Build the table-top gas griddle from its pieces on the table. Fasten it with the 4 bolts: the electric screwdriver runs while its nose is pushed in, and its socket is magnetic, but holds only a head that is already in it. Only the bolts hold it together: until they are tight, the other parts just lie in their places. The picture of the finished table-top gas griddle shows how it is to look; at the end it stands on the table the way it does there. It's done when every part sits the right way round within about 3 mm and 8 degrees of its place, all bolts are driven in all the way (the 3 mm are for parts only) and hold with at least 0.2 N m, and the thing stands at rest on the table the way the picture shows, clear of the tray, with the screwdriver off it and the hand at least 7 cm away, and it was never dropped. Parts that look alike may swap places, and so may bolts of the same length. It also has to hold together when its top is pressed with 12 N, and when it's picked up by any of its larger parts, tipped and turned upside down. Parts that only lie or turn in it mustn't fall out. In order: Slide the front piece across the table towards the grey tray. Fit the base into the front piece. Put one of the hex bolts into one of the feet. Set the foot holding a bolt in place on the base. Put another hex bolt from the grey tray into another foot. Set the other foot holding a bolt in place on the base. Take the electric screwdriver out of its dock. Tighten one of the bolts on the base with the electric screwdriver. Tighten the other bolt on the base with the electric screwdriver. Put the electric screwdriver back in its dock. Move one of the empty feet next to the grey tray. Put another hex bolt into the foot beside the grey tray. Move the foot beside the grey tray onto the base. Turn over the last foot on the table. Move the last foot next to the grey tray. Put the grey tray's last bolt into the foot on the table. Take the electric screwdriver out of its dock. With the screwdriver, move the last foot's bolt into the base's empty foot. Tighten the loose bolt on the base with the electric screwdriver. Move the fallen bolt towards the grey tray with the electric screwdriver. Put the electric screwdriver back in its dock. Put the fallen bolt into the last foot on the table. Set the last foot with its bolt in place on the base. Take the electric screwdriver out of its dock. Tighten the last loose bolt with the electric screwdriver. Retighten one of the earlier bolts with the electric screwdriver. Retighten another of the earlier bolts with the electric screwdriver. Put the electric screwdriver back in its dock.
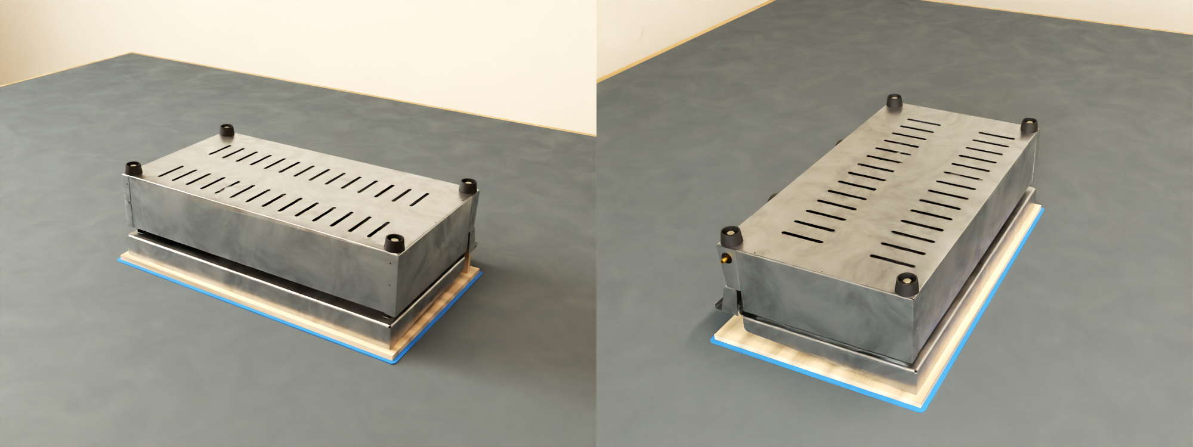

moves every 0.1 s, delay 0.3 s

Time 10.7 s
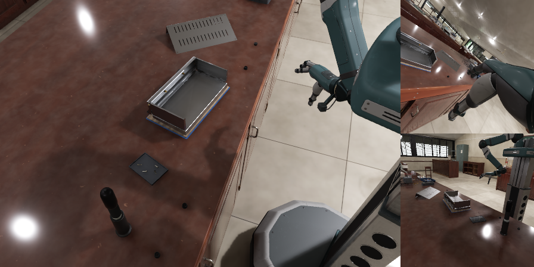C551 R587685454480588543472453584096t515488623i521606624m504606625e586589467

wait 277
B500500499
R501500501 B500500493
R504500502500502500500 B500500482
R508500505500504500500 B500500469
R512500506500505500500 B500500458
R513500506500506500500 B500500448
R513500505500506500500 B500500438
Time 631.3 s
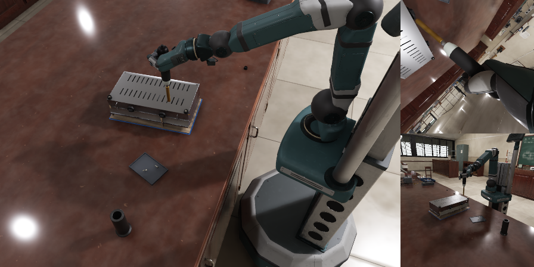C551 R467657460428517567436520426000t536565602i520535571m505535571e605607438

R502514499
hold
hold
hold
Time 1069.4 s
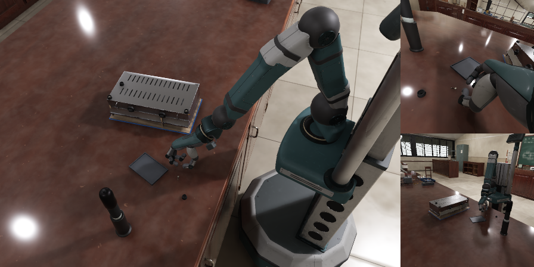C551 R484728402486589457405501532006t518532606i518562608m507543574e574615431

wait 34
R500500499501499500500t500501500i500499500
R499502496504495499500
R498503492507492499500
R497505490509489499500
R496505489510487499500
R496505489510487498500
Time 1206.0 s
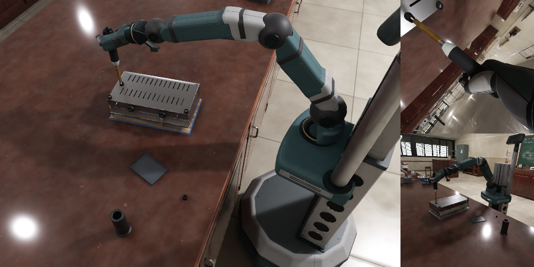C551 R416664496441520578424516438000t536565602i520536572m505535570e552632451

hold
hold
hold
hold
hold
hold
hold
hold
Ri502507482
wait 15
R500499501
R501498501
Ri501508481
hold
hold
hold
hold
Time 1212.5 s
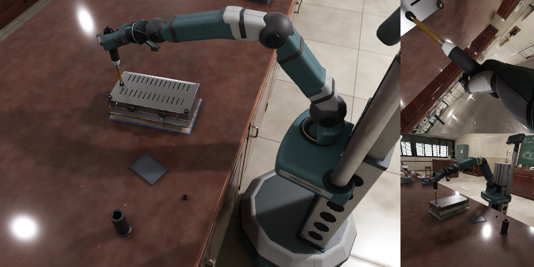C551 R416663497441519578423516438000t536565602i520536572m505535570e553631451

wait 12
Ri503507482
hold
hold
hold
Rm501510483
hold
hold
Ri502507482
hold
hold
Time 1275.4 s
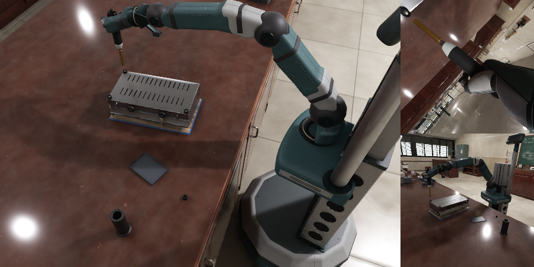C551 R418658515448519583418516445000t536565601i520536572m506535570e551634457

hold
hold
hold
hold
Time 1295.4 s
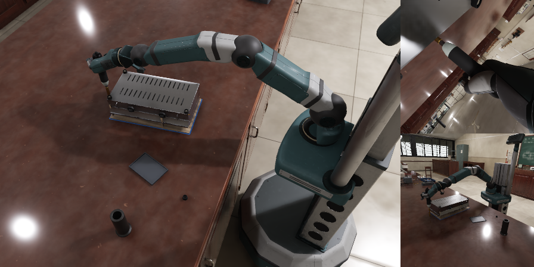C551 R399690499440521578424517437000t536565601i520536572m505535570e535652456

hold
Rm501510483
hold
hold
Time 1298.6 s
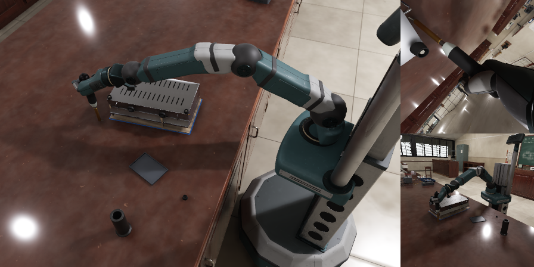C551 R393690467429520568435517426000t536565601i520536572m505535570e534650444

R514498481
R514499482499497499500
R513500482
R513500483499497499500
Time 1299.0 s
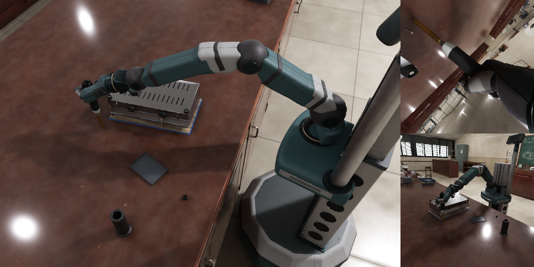C551 R398690459427520565437517424000t536565601i519536572m506535570e538644441

R513499484i502508482
R510499487
R505499493500499500500
hold
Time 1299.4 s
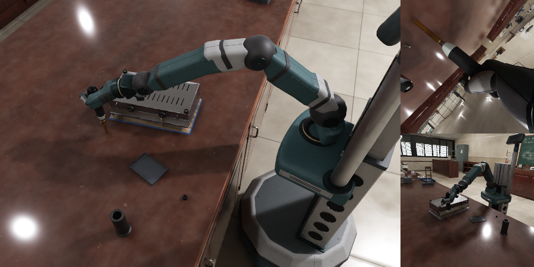C551 R404690451424520562440517422000t536565601i519536572m506535570e542639439

hold
R501499500499500499500
hold
Ri503507482
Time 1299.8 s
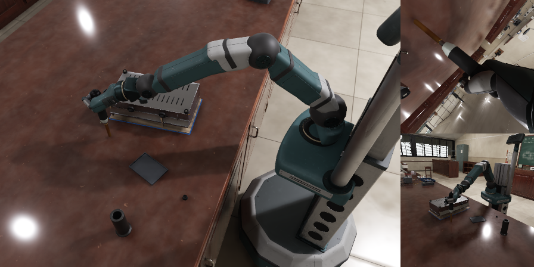C551 R405690449424520561441517421000t536565601i519536572m506535570e543638438

hold
hold
hold
hold
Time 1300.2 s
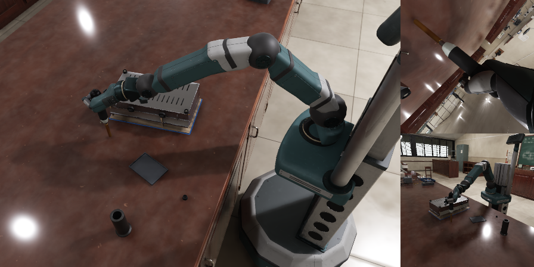C551 R405690449424520561441517421000t536565601i520536572m506535570e543638439

Rm500510483
hold
hold
hold
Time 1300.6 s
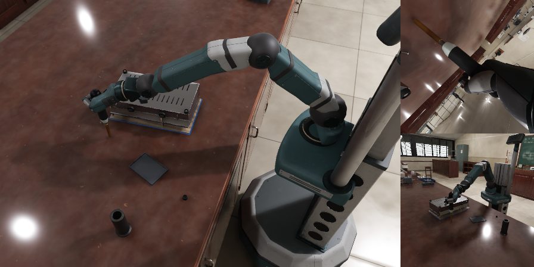C551 R405690449424520561441517421000t536565601i520536572m506535570e543638439

hold
Ri502508482
hold
hold
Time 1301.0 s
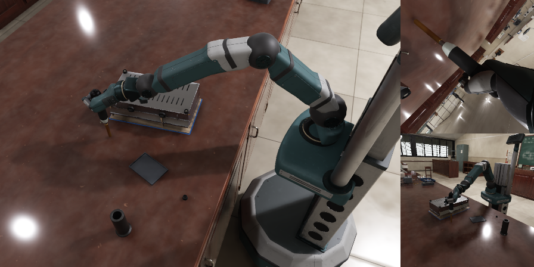C551 R405690449424520561441517421000t536565601i520536572m505535570e543638439

hold
hold
hold
hold
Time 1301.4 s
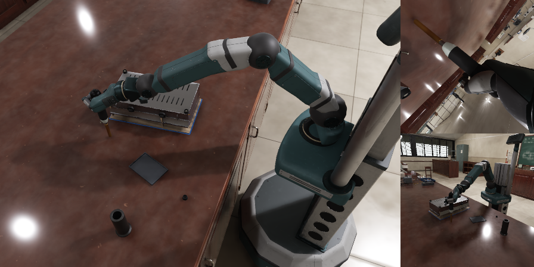C551 R405690449424520561441517421000t536565601i520536572m505535570e543638439

hold
hold
hold
hold
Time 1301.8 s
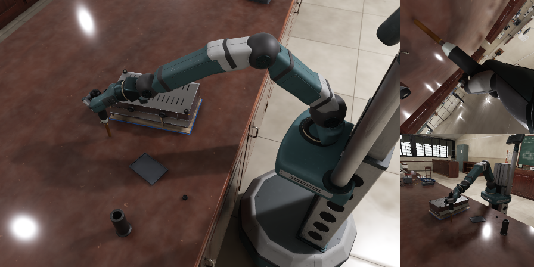C551 R405690449424520561441517421000t536565601i520536572m505535570e543638439

hold
hold
hold
Rm501510484
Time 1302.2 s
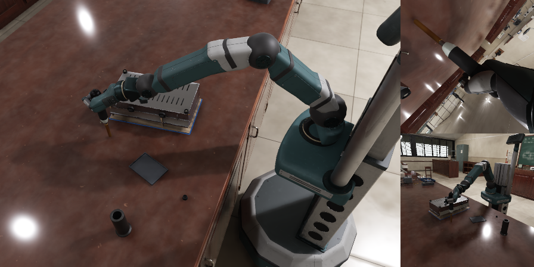C551 R405690449424520561441517421000t536565601i520536572m505535570e543638439

hold
hold
hold
hold
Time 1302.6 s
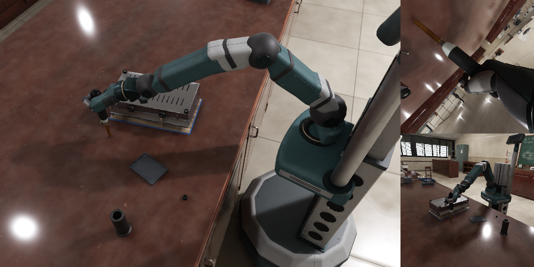C551 R405690449424520561441517421000t536565601i520536572m506535570e543638439

hold
hold
hold
hold
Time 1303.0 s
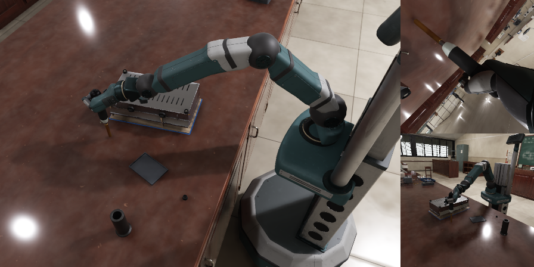C551 R405690449424520561441517421000t536565601i520536572m506535570e543638439

hold
hold
hold
hold
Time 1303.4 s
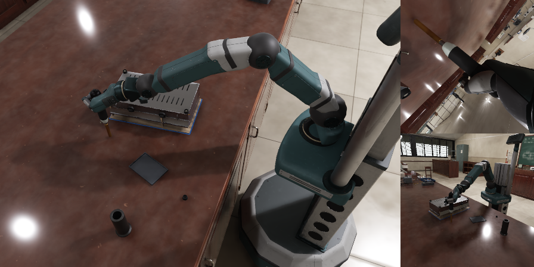C551 R405690449424520561441517421000t536565601i520536572m506535570e543638439

Rm500510484
hold
hold
hold
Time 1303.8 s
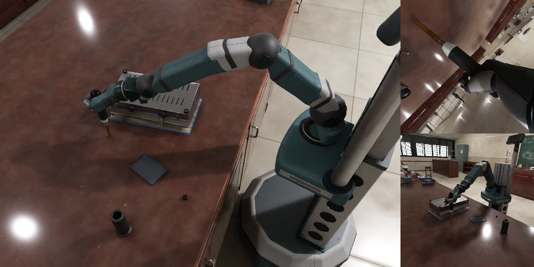C551 R405690449424520561441517421000t536565601i520536572m506535570e543638439

hold
hold
hold
hold
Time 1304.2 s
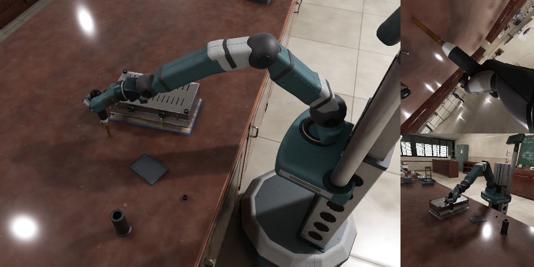C551 R405690449424520561441517421000t536565601i520536572m505535570e543638439

hold
hold
hold
hold
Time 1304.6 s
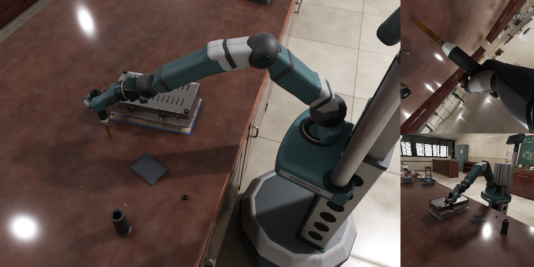C551 R405690449424520561441517421000t536565601i520536572m505535570e543638439

hold
hold
hold
hold
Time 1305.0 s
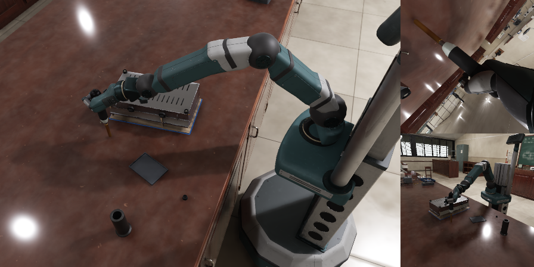C551 R405690449424520561441517421000t536565601i520536572m505535570e543638439

hold
hold
hold
hold
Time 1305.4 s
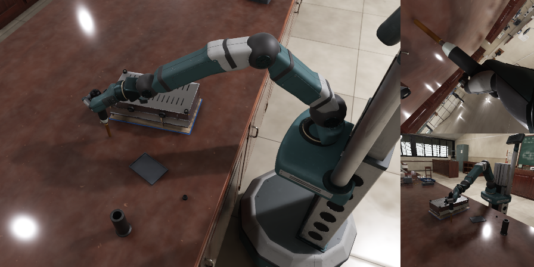C551 R405690449424520561441517421000t536565601i520536572m505535570e543638439

hold
hold
hold
hold
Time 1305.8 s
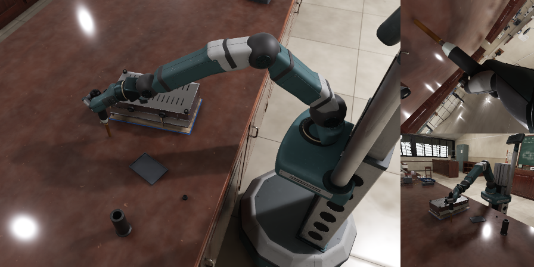C551 R405690449424520561441517421000t536565601i520536572m505535570e543638439

hold
hold
hold
Ri501508482
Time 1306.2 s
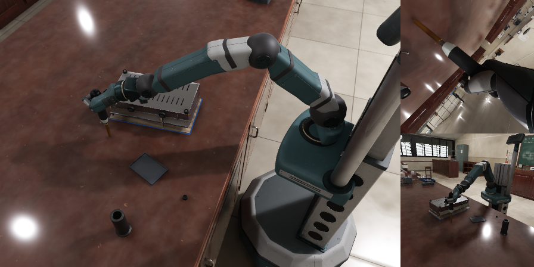C551 R405690449424520561441517421000t536565601i520536572m505535570e543638439

hold
hold
Rm501510483
hold
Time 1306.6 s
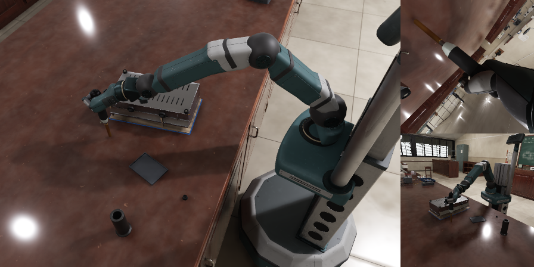C551 R405690449424520561441517421000t536565601i519536572m505535570e543638439

Ri502508482
hold
hold
hold
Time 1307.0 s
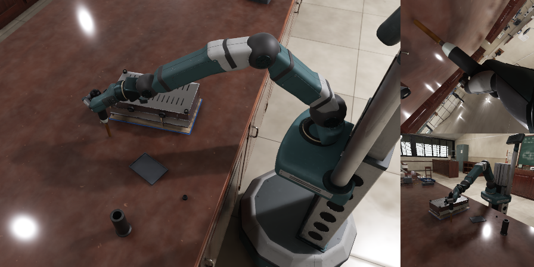C551 R405690449424520561441517421000t536565601i519536572m505535570e543638439

hold
hold
Ri503507482
hold
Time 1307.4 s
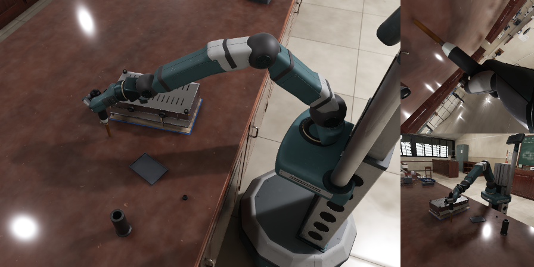C551 R405690449424520561441517421000t536565601i519536572m505535570e543638439

hold
hold
hold
hold
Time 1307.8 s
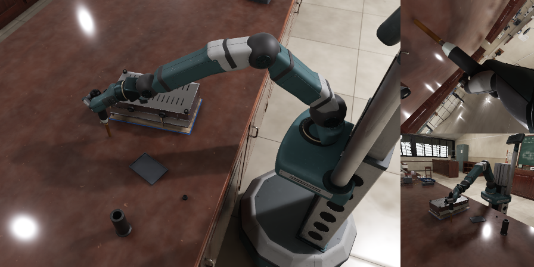C551 R405690449424520561441517421000t536565601i520536572m506535570e543638439

hold
hold
hold
hold
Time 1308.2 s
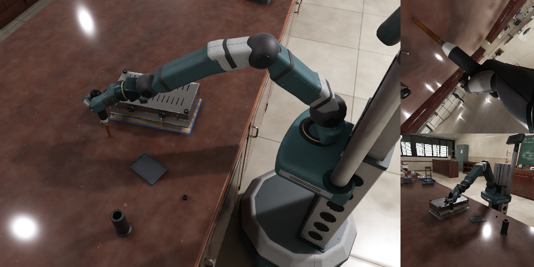C551 R405690449424520561441517421000t536565601i520536572m506535570e543638439

hold
hold
hold
hold
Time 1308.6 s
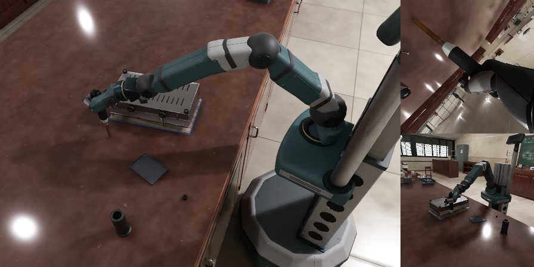C551 R405690449424520561441517421000t536565601i520536572m506535570e543638439

Ri502508482
R499497501
R497491504
R494489509500501499500
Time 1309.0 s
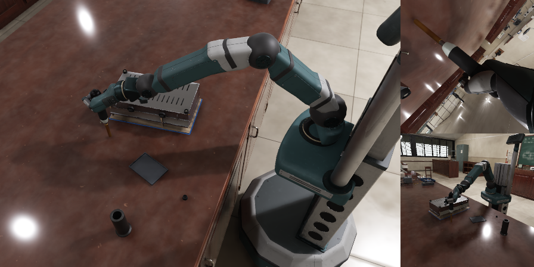C551 R405690449424520561441517421000t536565601i520536572m506535570e543638439

R490492516500502499500
R485498521499503500500m500510484
R483499524499503500500
R484498524500503500500
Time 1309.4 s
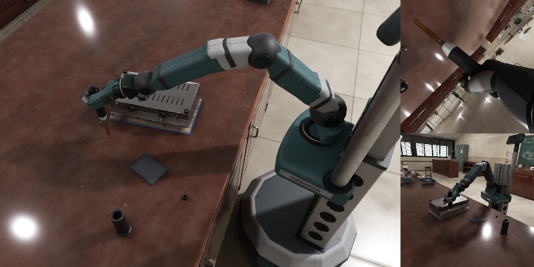C551 R403687452425520562440517422000t536565601i520536571m506535570e542640440

R486497524500503500500
R488499520500503500500
R492503514
R496504506
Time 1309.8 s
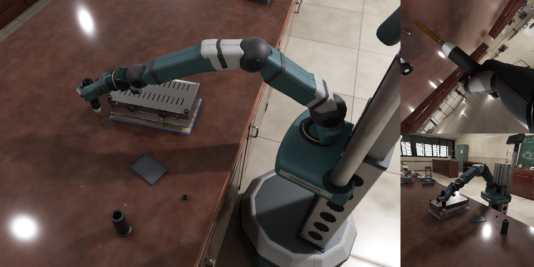C551 R396687462428520566436517425000t536565601i520536572m505535570e537647443

R499502502
hold
hold
hold
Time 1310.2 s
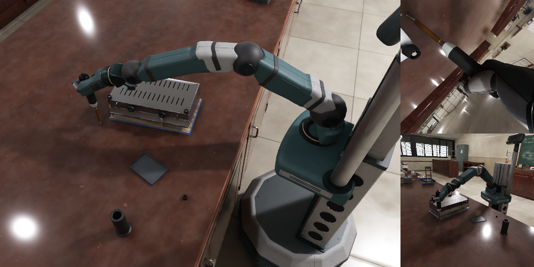C551 R393688467429520568435517426000t536565601i520536572m505535570e534650445

R501499499499500499500
hold
hold
hold
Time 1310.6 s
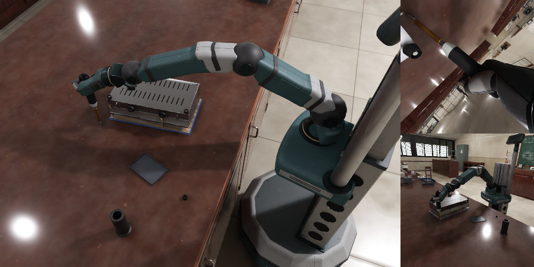C551 R393688467429520568435517426000t536565601i520536572m505535570e534650445

Rm501510484
hold
hold
hold
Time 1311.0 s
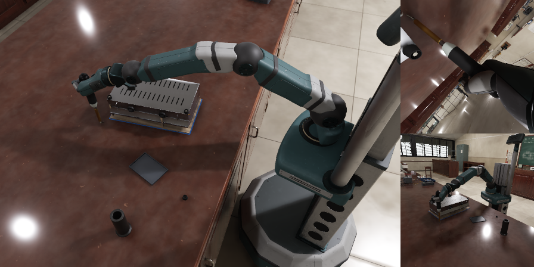C551 R393688467429520568435517426000t536565601i520536572m505535570e534650445

hold
hold
hold
hold
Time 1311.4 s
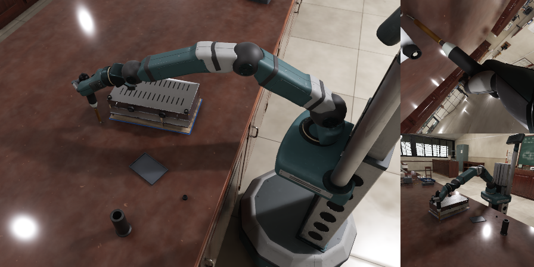C551 R393688467429520568435517426000t536565601i520536572m506535570e534650445

hold
hold
hold
R501500499
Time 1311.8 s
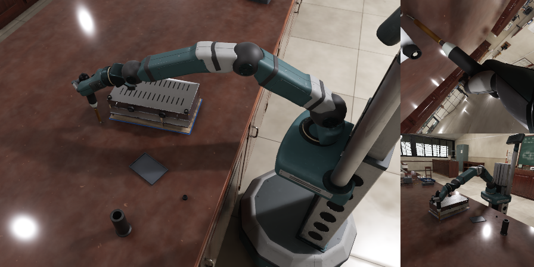C551 R393688467429520568435517426000t536565601i520536572m506535570e534650445

R501501499
R501502499
R500502499
R500502499
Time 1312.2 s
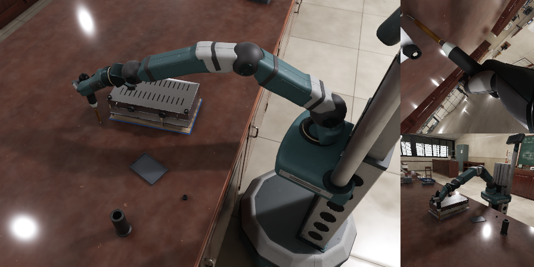C551 R394689467429520568435517426000t536565601i520536572m506535570e534650445

R501501499
R501501500
hold
hold
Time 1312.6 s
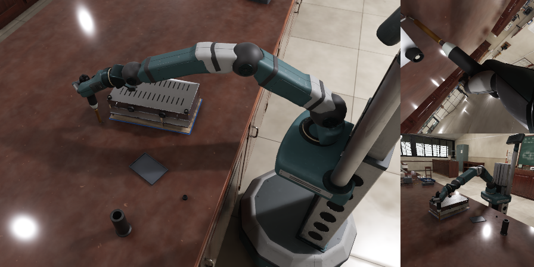C551 R394690467429520567435517426000t536565601i520536572m506535570e534650445

hold
hold
hold
hold
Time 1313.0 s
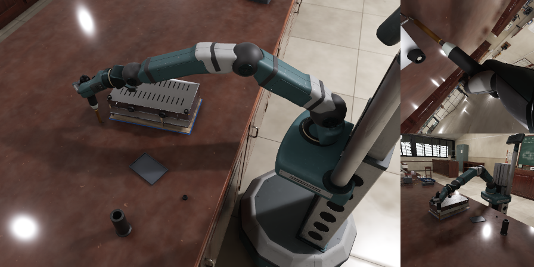C551 R394690467429520568435517426000t536565601i520536571m506535570e534650445

hold
Rm500510483
hold
hold
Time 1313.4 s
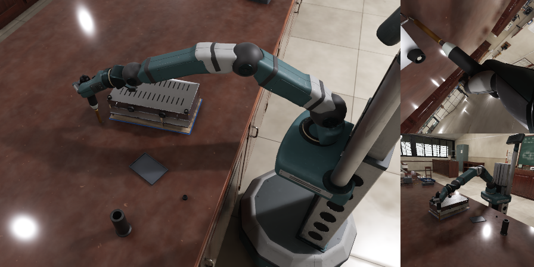C551 R394690467429520568435517426000t536565601i520536572m506535570e534650445

hold
hold
hold
hold
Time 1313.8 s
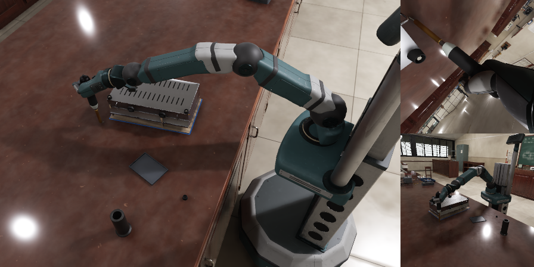C551 R394690467429520568435517426000t536565601i520536572m505535570e534650445

hold
hold
hold
hold
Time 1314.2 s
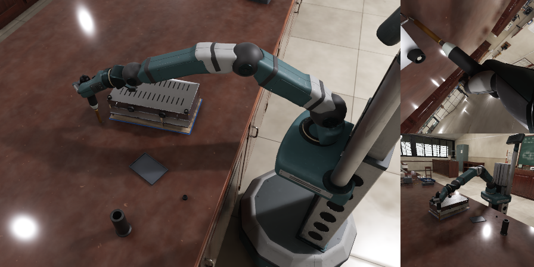C551 R394690467429520568435517426000t536565601i520536572m505535570e534650445

hold
hold
hold
hold
